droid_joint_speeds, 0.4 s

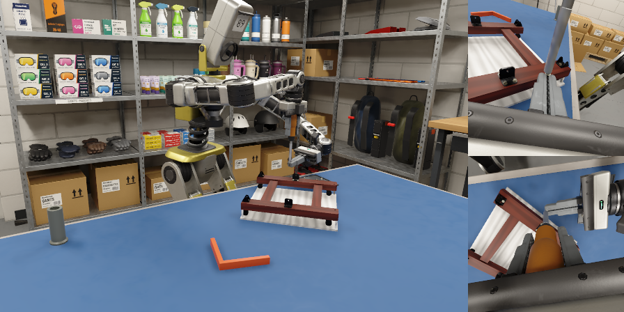R joints 93 3 -82 88 -87 98 -80, 392 63 234, 0 1 -100, 26 97 0, 35. L joints 45 45 -67 84 142 -67 80, 392 76 100, -26 -94 -22, -96 26 0, 2. Torso joints 387. Base. Camera 1036 -1170 507, -58 77 -26, 80 60 1

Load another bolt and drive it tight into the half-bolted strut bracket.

[-0.01, 0.00, -0.01, 0.00, -0.01, -0.01, 0.01, 1.00, 0.00, 0.00, 0.00, 0.00, 0.00, 0.00, 0.00, 1.00, 0.000, 0.000, 0.000, 0.000]
